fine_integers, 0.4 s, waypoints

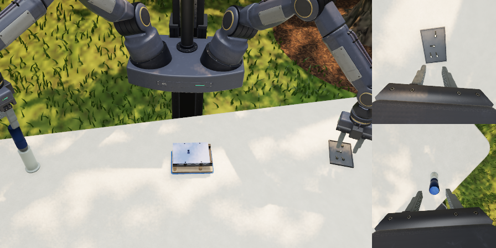R 525 -501 230, 0 0 -100, -58 -82 0, 60. L 447 552 87, 0 0 -100, 39 92 0, 41. Base. Camera 1233 56 920, -72 -3 -69, -5 100 0
52535,-50111,23007,-29914,9471,66,5985,44724,55206,8691,-6281,-30779,-73,4050,0,0,0

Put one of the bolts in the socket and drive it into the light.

52315,-49932,18458,-29912,9470,71,5985,44379,55178,11614,-9336,-30020,127,4050,2,-8,1
